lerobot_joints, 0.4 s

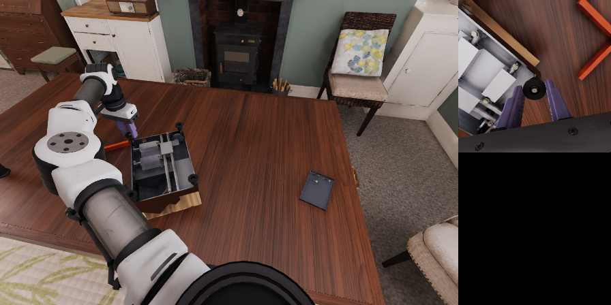R joints -65 97 106 45 73 84 -152, 739 478 158, 0 -1 -100, 10 99 -1, 31. Torso joints 656. Base. Head 11 48. Camera 247 15 686, 66 13 -74, 19 -98 0
{"j1.pos": -65.4, "j2.pos": 96.9, "j3.pos": 106.0, "j4.pos": 45.0, "j5.pos": 73.4, "j6.pos": 84.0, "j7.pos": -151.8, "grip.pos": 28, "t1.pos": 656.1, "forward.pos": 0.0, "left.pos": 0.0, "turn_left.pos": 0.0, "pan.pos": 10.8, "tilt.pos": 48.1}

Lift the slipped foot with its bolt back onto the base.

{"j1.pos": -65.8, "j2.pos": 97.0, "j3.pos": 106.0, "j4.pos": 45.6, "j5.pos": 73.5, "j6.pos": 83.9, "j7.pos": -151.9, "grip.pos": 20, "t1.pos": 656.1, "forward.pos": 0.0, "left.pos": -0.1, "turn_left.pos": 0.0, "pan.pos": 10.8, "tilt.pos": 48.1}
